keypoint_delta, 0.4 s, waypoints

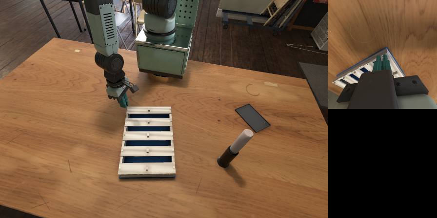R -157 571 470, 7 100 -3, 35 0 94, 6. Camera 651, 3 79 62, 100 -4 0

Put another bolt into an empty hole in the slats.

R500506500502501506498501495
